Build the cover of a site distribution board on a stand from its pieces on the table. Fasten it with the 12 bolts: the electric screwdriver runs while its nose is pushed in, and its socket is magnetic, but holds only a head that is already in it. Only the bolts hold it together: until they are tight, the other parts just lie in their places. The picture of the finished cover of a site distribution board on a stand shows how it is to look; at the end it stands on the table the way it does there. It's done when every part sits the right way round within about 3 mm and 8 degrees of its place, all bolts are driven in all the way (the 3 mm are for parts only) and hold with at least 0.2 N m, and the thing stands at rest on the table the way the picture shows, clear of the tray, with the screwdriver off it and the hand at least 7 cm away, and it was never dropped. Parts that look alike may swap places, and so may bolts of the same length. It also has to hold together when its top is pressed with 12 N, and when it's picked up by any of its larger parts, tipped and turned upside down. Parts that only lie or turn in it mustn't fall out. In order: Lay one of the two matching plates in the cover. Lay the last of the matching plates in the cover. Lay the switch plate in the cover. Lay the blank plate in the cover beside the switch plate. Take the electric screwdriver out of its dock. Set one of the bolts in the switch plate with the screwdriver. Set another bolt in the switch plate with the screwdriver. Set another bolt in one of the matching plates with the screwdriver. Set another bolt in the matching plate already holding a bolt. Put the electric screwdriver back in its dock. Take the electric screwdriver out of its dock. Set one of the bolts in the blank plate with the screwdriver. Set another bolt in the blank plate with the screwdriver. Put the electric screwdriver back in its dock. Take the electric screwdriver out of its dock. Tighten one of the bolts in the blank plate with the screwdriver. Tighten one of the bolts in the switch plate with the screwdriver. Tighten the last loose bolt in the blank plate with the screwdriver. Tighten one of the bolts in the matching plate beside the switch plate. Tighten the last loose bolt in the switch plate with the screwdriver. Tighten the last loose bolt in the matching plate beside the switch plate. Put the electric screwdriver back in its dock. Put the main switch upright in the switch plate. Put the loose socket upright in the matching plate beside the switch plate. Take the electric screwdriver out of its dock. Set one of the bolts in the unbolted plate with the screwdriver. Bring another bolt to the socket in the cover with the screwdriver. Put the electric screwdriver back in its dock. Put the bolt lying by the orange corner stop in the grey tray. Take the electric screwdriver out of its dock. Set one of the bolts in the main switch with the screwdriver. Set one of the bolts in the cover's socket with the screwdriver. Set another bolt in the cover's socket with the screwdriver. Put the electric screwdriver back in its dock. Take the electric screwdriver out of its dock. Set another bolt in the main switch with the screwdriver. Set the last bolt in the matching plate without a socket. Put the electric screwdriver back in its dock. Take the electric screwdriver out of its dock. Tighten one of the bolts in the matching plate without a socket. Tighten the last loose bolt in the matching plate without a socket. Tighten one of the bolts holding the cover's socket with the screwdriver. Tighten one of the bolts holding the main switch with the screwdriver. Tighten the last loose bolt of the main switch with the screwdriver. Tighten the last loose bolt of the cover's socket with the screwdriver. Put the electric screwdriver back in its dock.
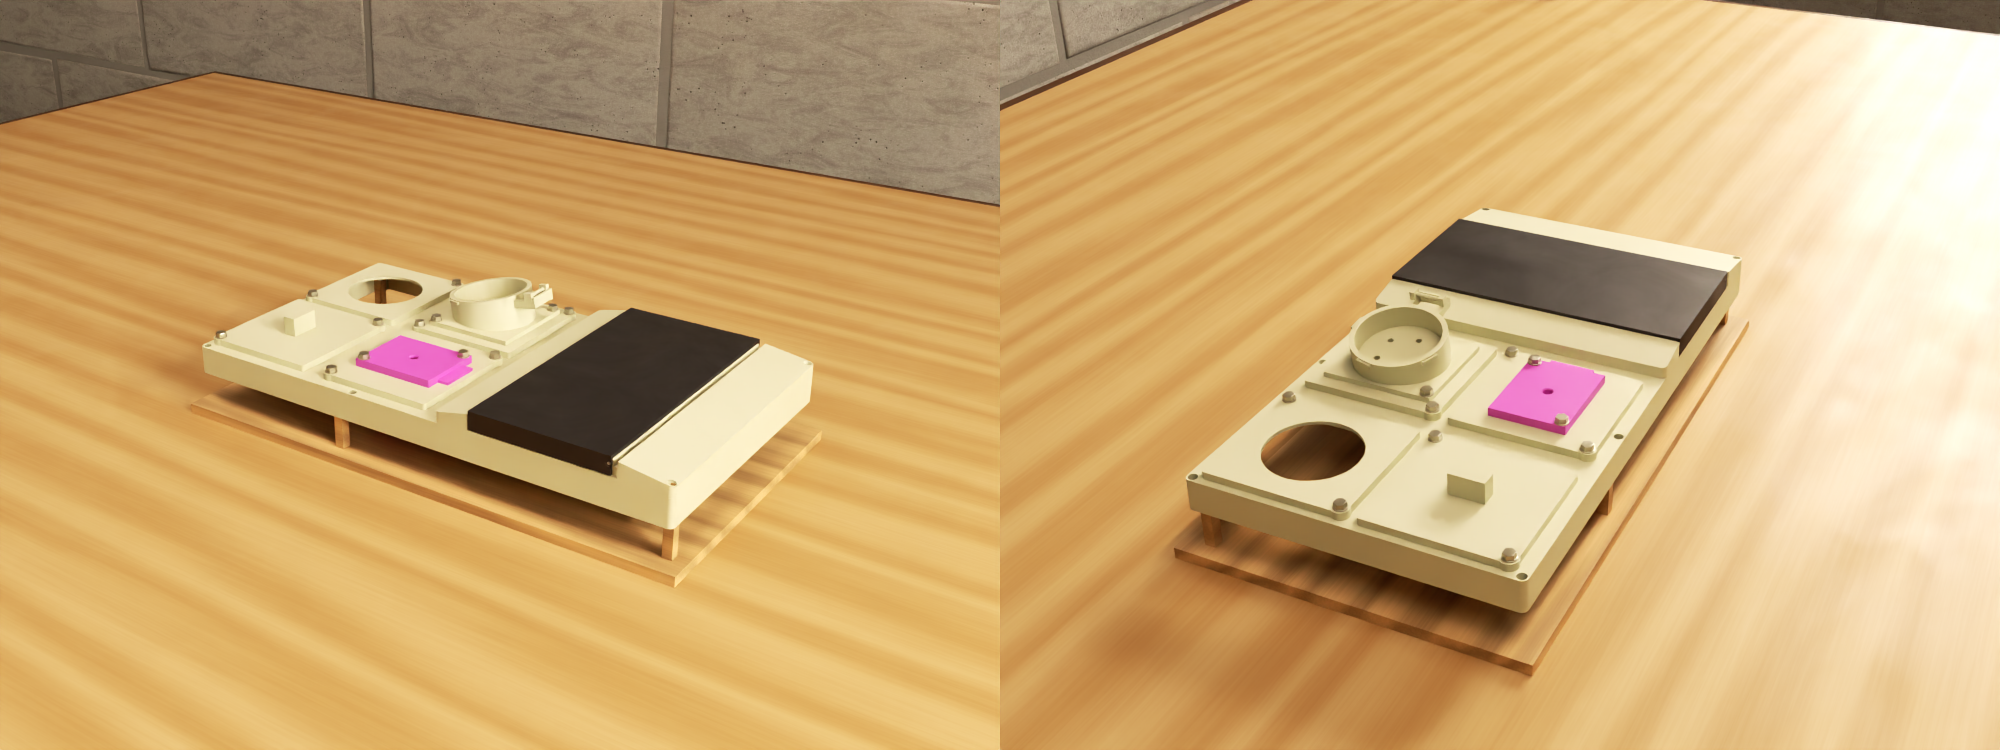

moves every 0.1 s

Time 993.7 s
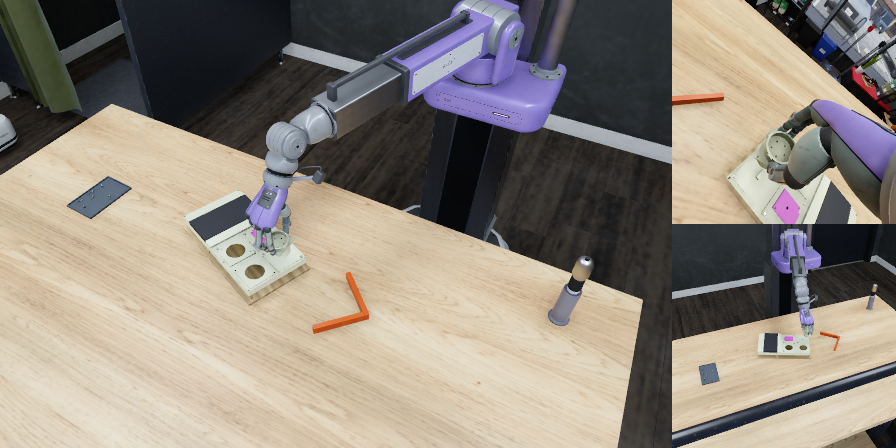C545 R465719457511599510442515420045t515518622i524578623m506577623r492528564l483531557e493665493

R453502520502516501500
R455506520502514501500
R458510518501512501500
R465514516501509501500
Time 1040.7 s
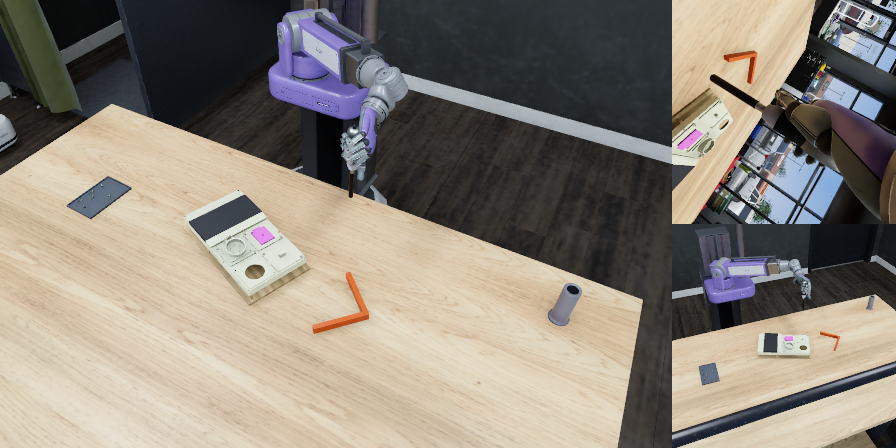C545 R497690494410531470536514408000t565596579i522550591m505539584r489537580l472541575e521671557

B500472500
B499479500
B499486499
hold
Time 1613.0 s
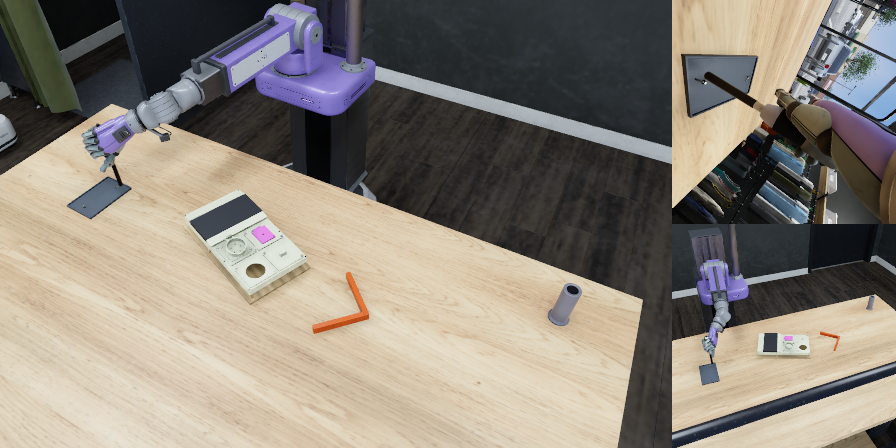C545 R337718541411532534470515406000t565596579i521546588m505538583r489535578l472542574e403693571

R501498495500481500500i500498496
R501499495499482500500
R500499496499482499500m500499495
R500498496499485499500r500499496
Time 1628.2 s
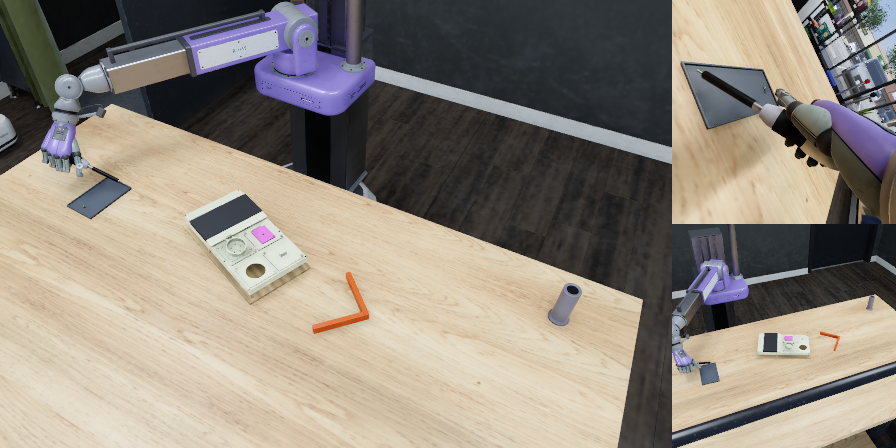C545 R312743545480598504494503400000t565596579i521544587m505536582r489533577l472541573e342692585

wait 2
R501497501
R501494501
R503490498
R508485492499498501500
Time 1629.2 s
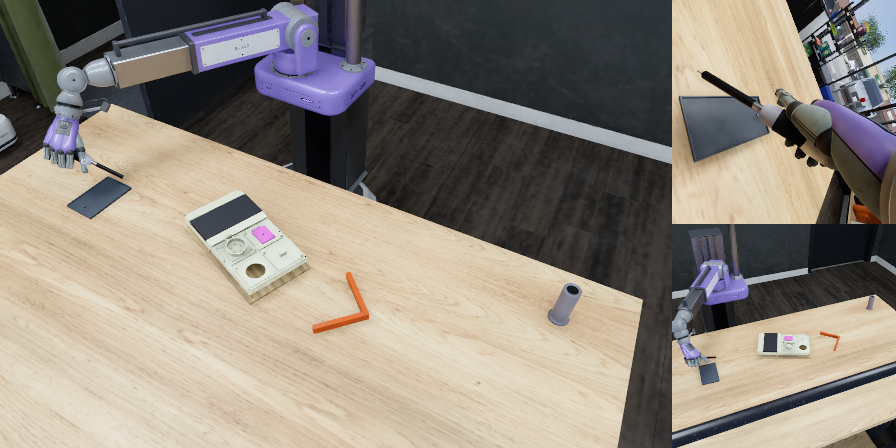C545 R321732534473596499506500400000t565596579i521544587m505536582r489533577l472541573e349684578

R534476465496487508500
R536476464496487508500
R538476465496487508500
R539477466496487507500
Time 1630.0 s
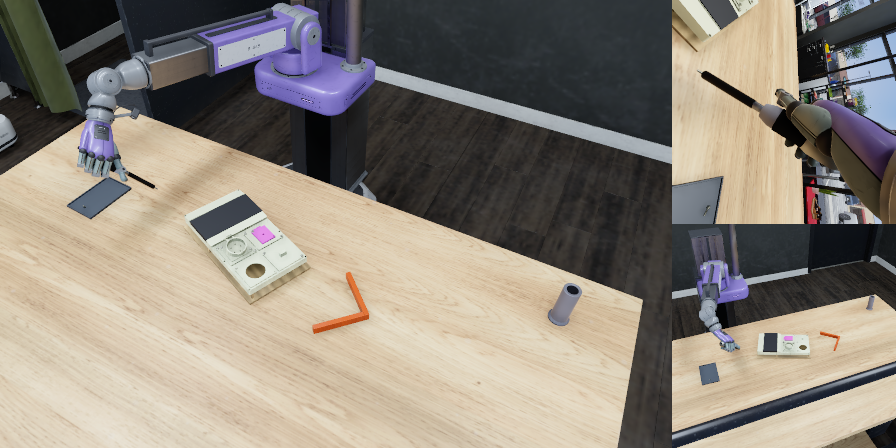C545 R353715503455585474544496410000t565596579i521544587m505536582r489533577l472541573e376675560

R545489472495488508500
R546489474495487508500
R546489476495487508500
R547490479494488508500
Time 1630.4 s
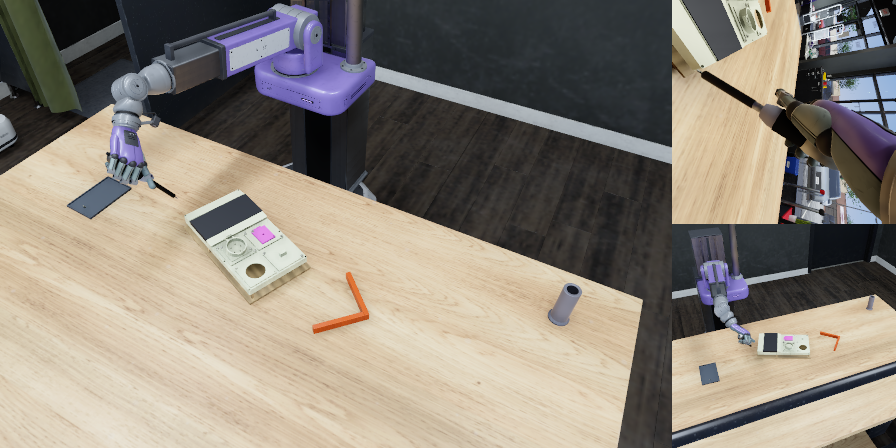C545 R373711492450577460560497420000t565596579i521544587m505536582r489533577l472541573e391674554

R548491481494488508500
R549491482494488508500
R549490483494489508500
R550490484494489508500
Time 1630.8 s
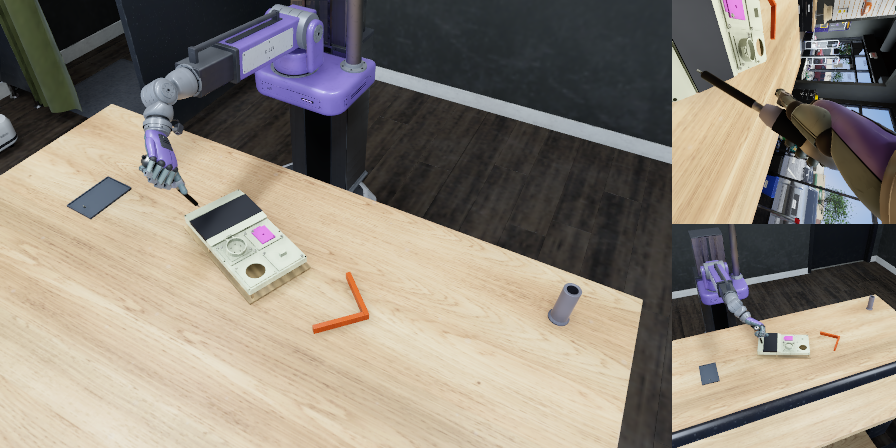C545 R394707483449566445573499431000t565596579i521544587m505536582r489533577l472541573e408675551

R549491485494489508500
R548491487494489507500
R549491488494489507500
R549491489493489507500
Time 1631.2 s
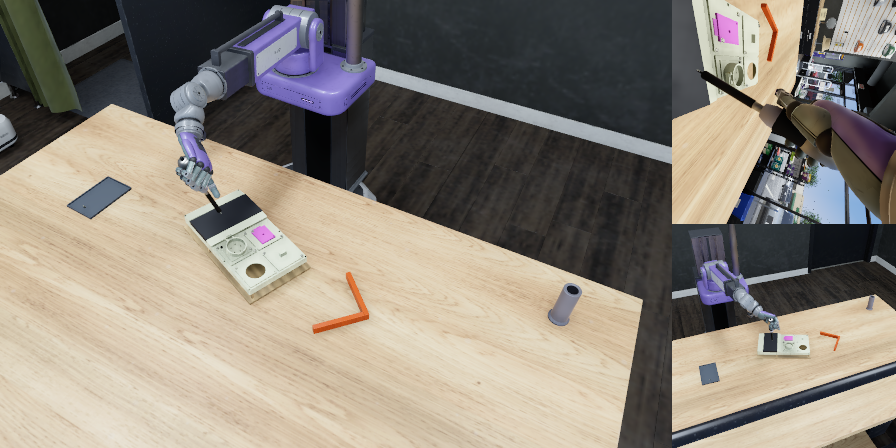C545 R415704476451554432582502443000t565596579i521544587m505536582r489533577l472541573e423676548

R550492491493489508500
R551493494493490508500
R552494496493490507500
R552495498493490507500i500498496
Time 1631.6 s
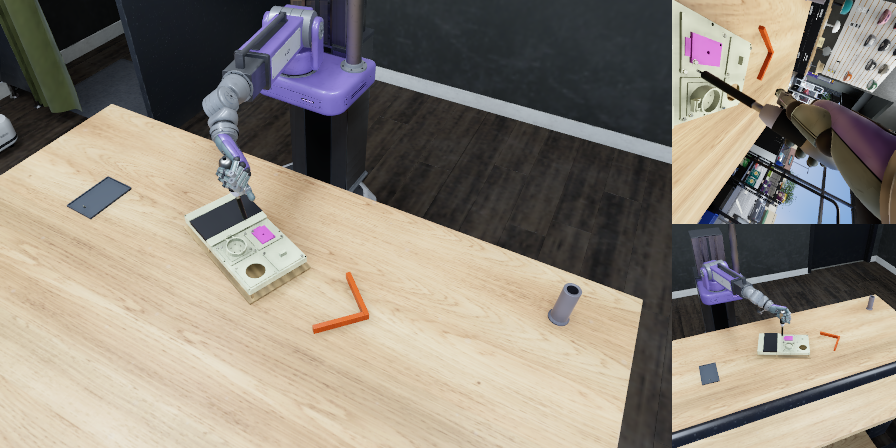C545 R438701472457541420589507456000t565596579i521544587m505536582r489533577l472541573e438678548

R549498498494491506500
R543502497495492505500
R535506496496494503500
R525508496497496502500
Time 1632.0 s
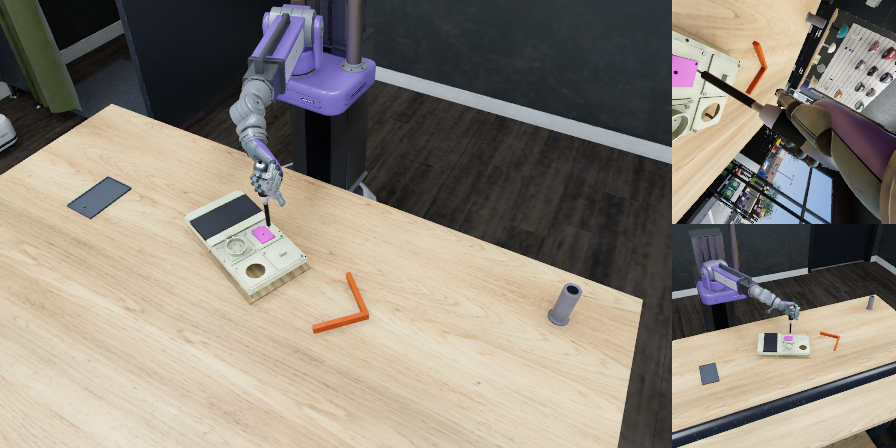C545 R455703470462532413593511464000t565596579i521543587m505536582r489533577l472541573e451681548

R517507497
R508505499
R503503500
hold
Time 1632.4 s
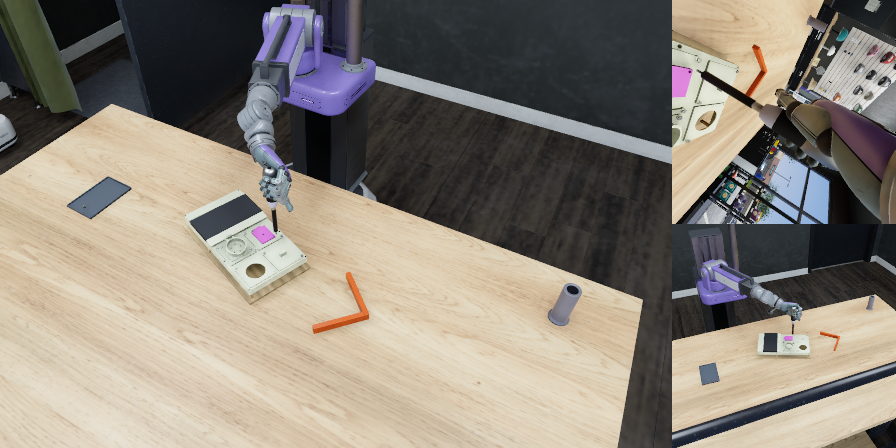C545 R459705469463531412593511465000t565596579i521543587m505536582r489533577l472541573e454684547

hold
hold
hold
hold
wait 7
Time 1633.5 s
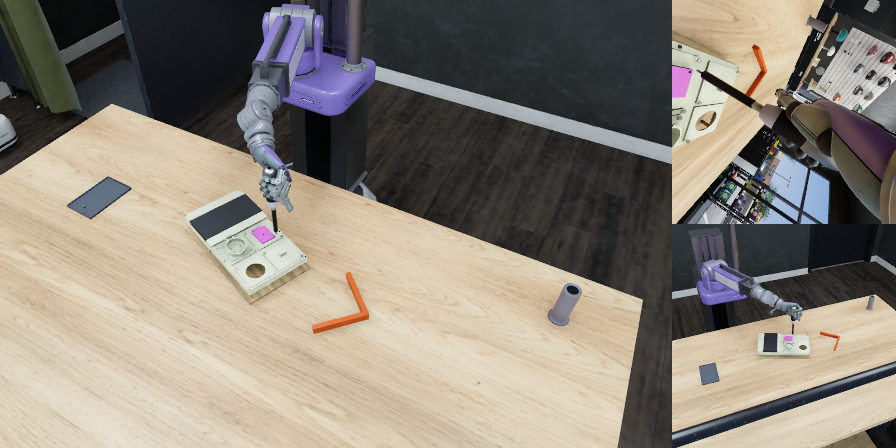C545 R459705469463531412593511465000t565596579i521543587m505536582r489533577l472541573e454684547

hold
R497498501
R495499501
R494499501
R494499501
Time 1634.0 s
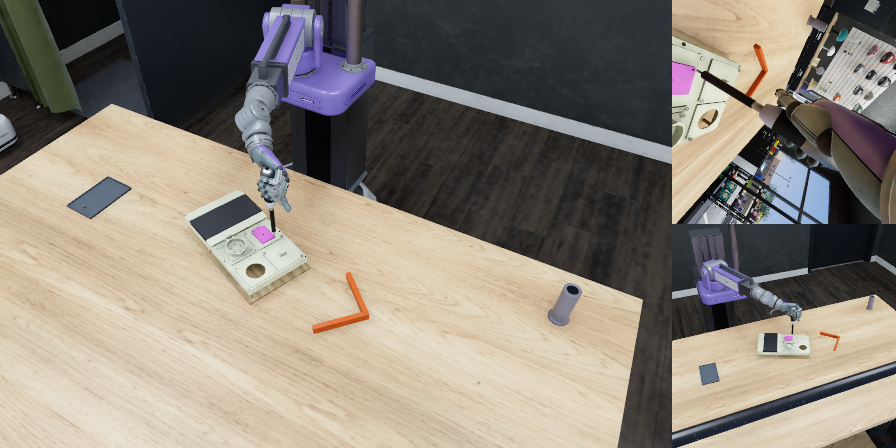C545 R457705469463531412593511465000t565596579i521543587m505536582r489533577l472541573e453685547

hold
R498499501
hold
R499500502
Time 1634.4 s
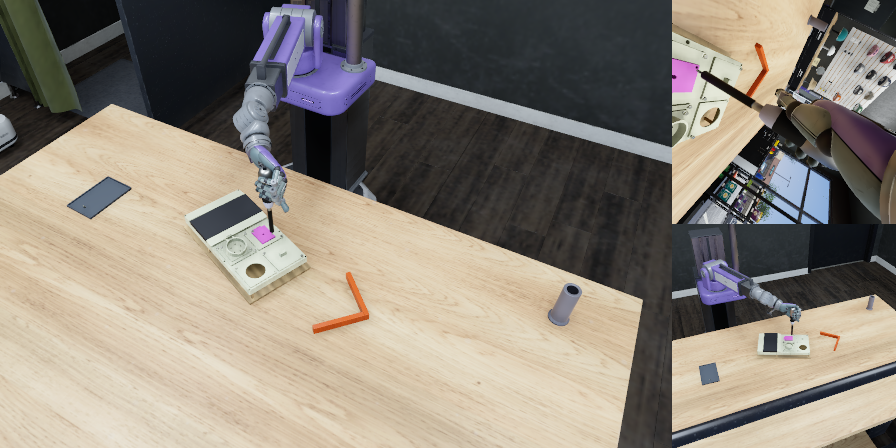C545 R456706469463531412593511465000t565596579i521543587m505536582r489533577l472541573e452685547

R499500502
hold
R499499501
hold
hold
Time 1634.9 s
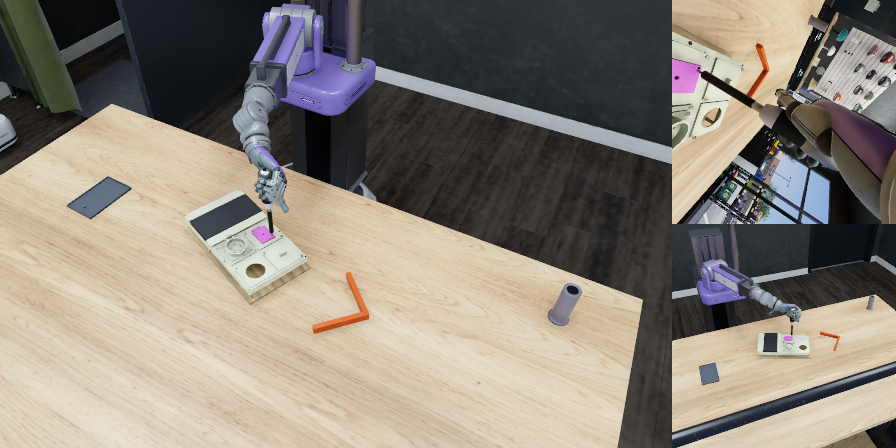C545 R456706469463531412593511465000t565596579i521543587m505536582r489533577l472541573e452685547

hold
hold
hold
hold
R500499501
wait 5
R499499502
hold
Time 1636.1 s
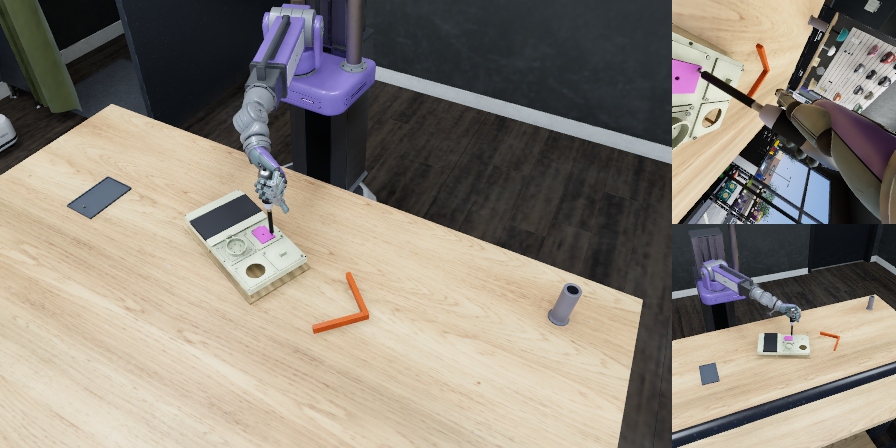C545 R456707469463531412593511465000t565596579i521543587m505536582r489533577l472541573e452685547

R499499501
hold
hold
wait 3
R500499501
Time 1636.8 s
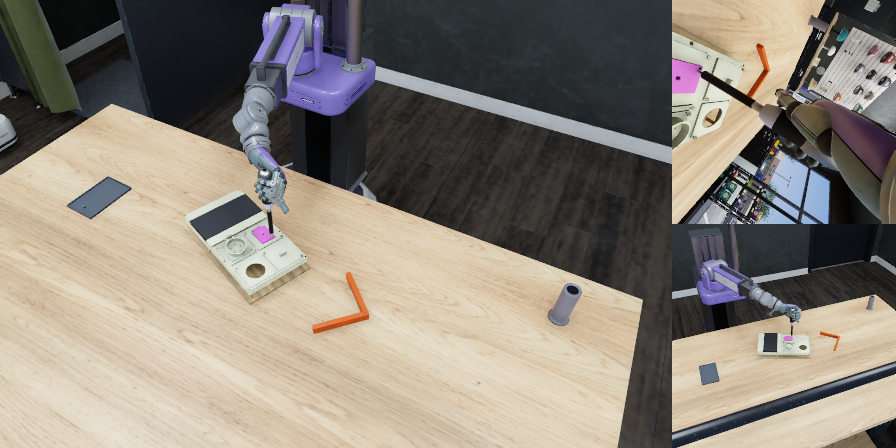C545 R456707469463531412593511465000t565596579i521543587m505536582r489533577l472541573e452686547

hold
hold
hold
hold
hold
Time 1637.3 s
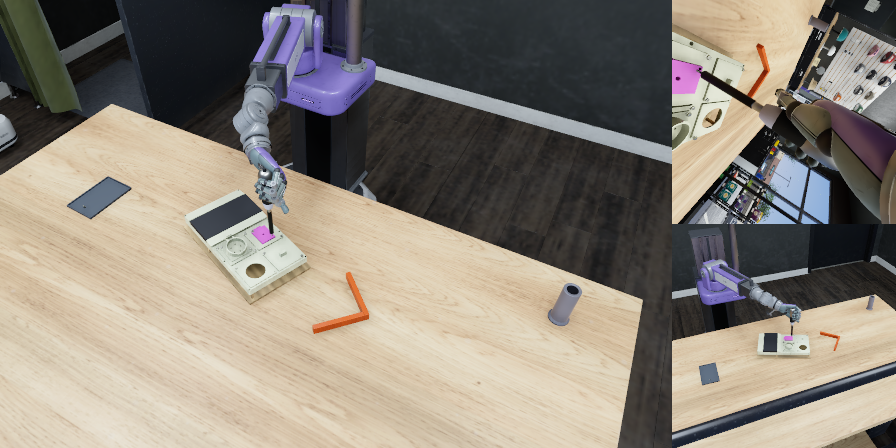C545 R456707469463531412593511465000t565596579i521543587m505536582r489533577l472541573e452686547

hold
R500499501
hold
hold
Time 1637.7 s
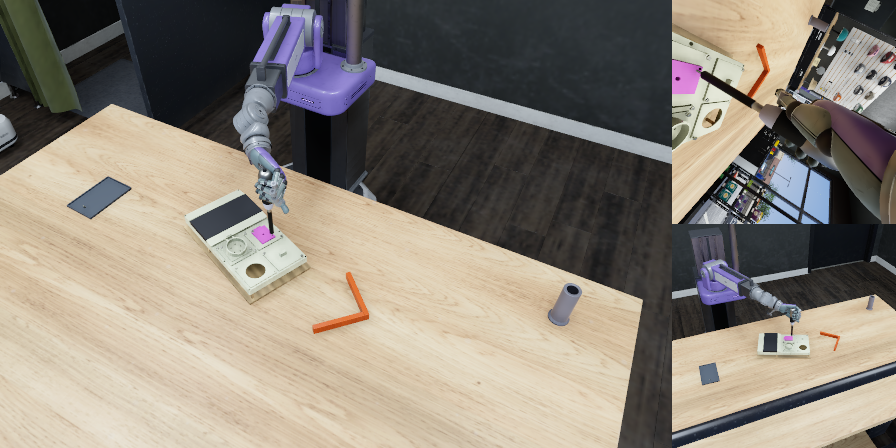C545 R456707469463531412593511465000t565596579i521543587m505536582r489533577l472541573e452686547

hold
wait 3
R499498502
R499497502
R501497501
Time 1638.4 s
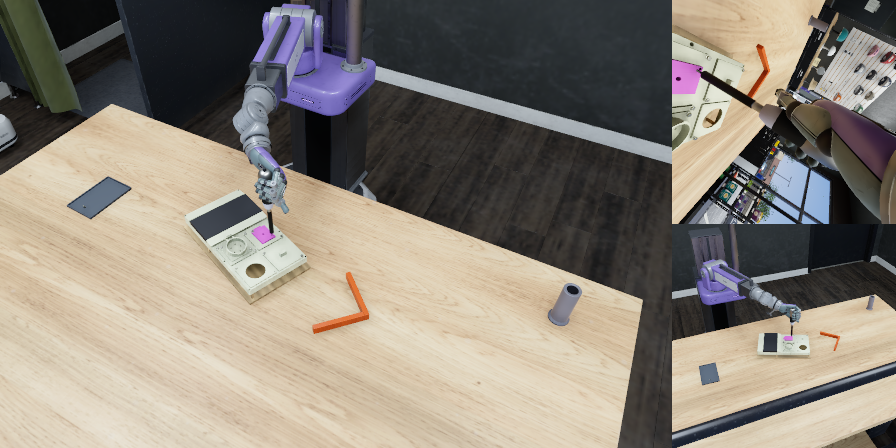C545 R456707469463531412593511465000t565596579i521543587m505536582r489533577l472541573e452685547

R502498500
R502499501
hold
R500499502
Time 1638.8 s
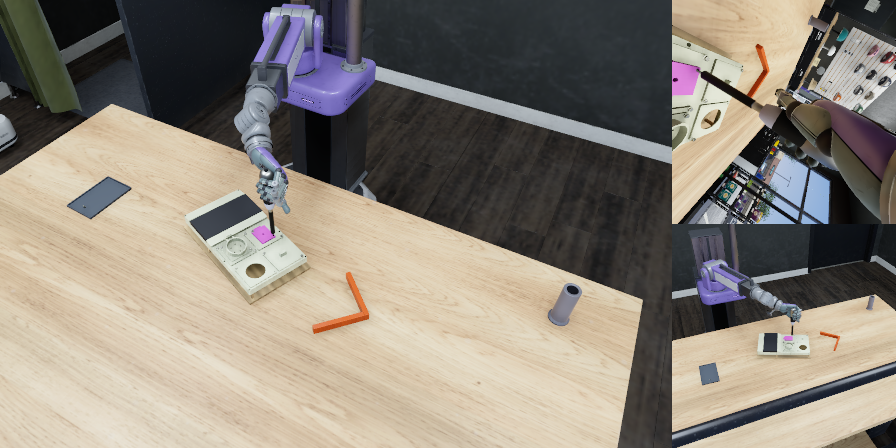C545 R457707469463531412593511465000t565596579i521543587m505536582r489533577l472541573e453686547

R500500501
hold
hold
hold
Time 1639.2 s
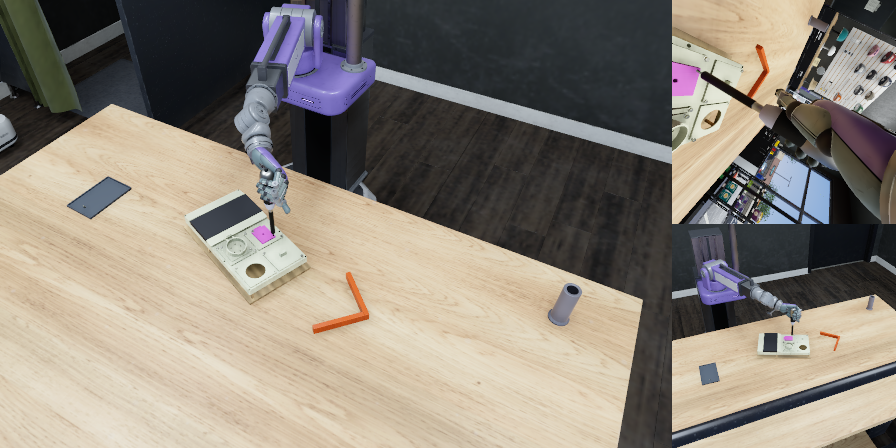C545 R457707469463531413593511465000t565596579i521543587m505536582r489533577l472541573e453686547

hold
hold
Rm500499495
hold
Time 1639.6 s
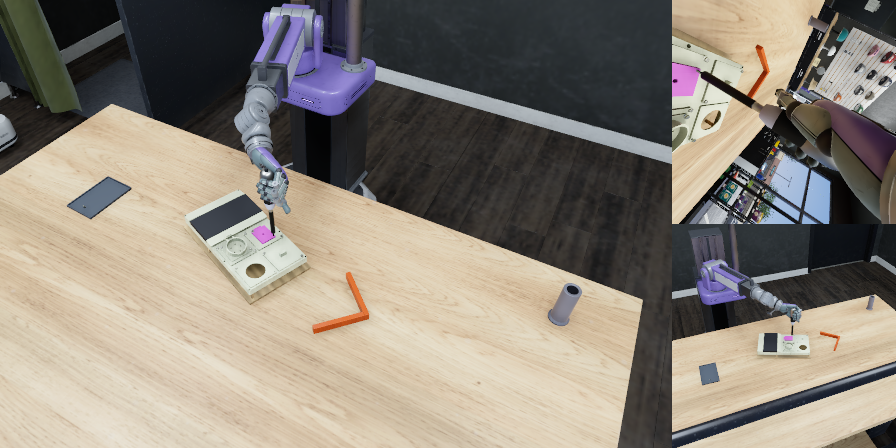C545 R457707469463531413593511465000t565596579i521543587m505536582r489533577l472541573e453686546

hold
R499497501
R500496501m500499494
hold
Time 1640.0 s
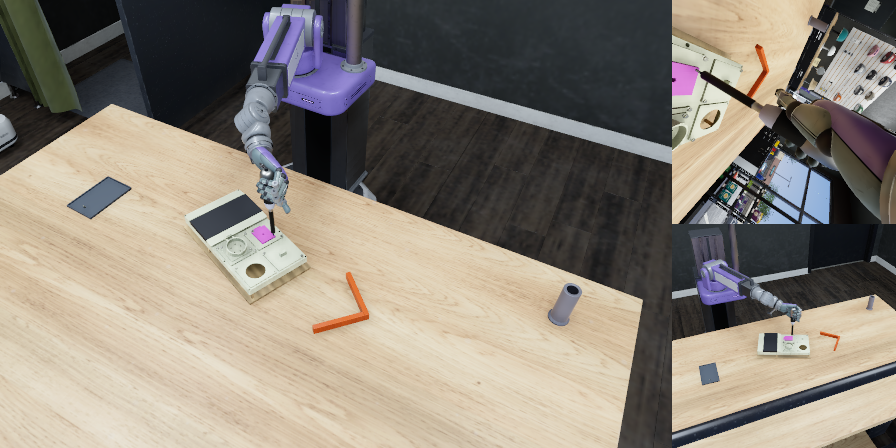C545 R457706469463531413593511465000t565596579i521543587m505536582r489533577l472541573e453685547

hold
hold
R499499502
R499500502
hold
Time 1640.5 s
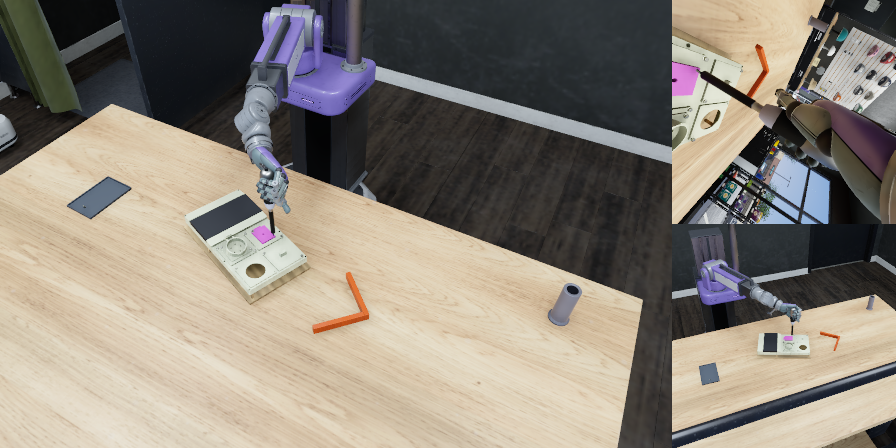C545 R457707469463531412593511465000t565596579i521543587m505536582r489533577l472541573e453686547

R500499501
R500499501
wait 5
R500499501
hold
R500499501
hold
hold
hold
hold
R499499501
hold
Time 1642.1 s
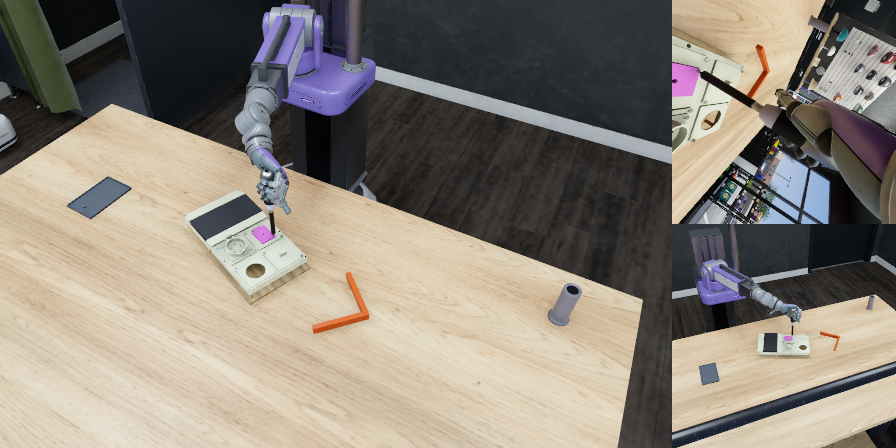C545 R457707469463531412593511465000t565596579i521543587m505536582r489533577l472541573e453686547

R499500501
hold
R500500501
R500500501
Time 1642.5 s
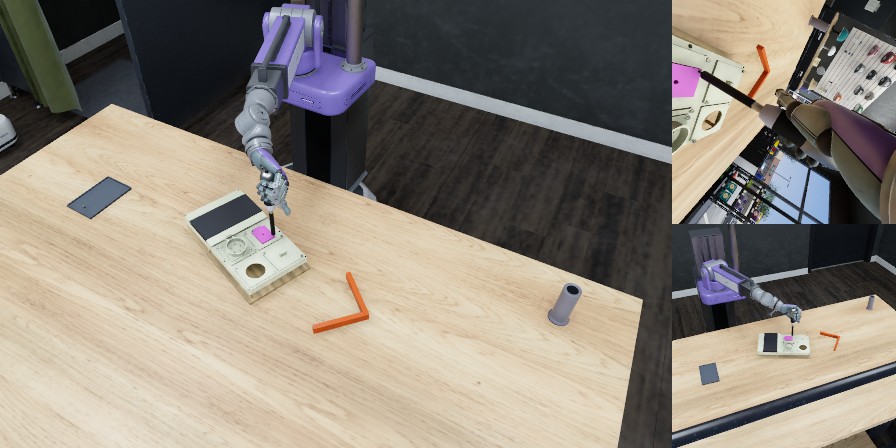C545 R457708469463531412593511465000t565596579i521543587m505536582r489533577l472541573e453686546

hold
hold
R500499502
R500500502
hold
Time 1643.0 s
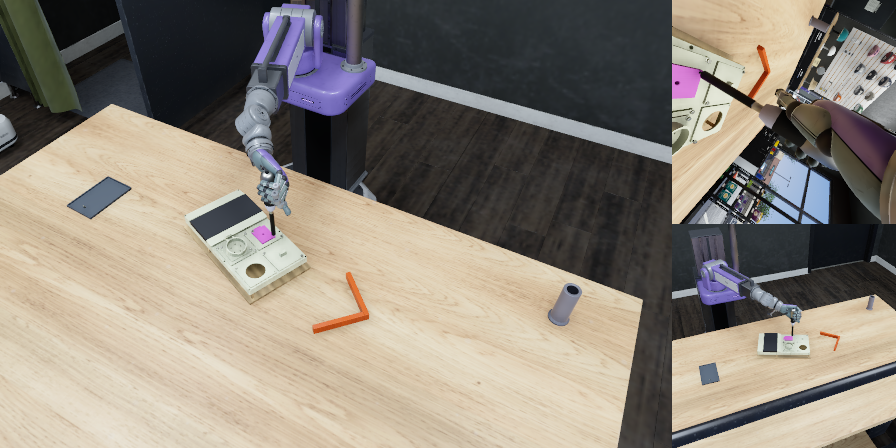C545 R457708469463531412593511465000t565596579i521543587m505536582r489533577l472541573e453687547

hold
R499499501
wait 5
R499500500
R499501499
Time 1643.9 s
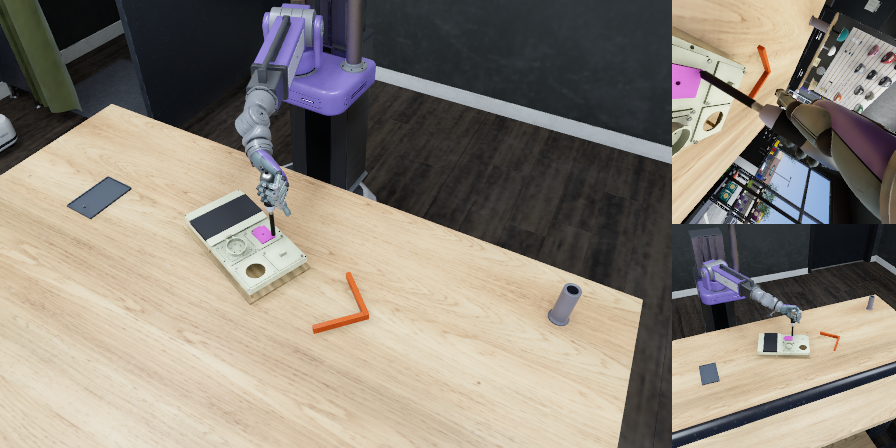C545 R457708469463531413593511465000t565596579i521543586m505536582r489533577l472541573e453687546

R499502500
R499503500i500498496
hold
hold
